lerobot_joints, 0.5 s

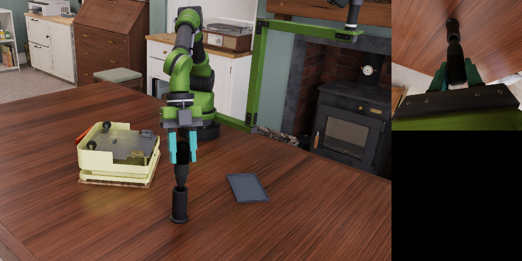R joints -25 34 12 75 -16 61 -39, 462 335 943, 20 30 -93, -83 56 0, 37. Camera 1057 870 1362, -70 -59 -40, -66 75 5
{"j1.pos": -24.9, "j2.pos": 34.2, "j3.pos": 12.5, "j4.pos": 74.6, "j5.pos": -15.5, "j6.pos": 61.3, "j7.pos": -38.8, "grip.pos": 39}

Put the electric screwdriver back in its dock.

{"j1.pos": -24.9, "j2.pos": 34.6, "j3.pos": 12.5, "j4.pos": 75.4, "j5.pos": -15.2, "j6.pos": 59.9, "j7.pos": -38.4, "grip.pos": 29}
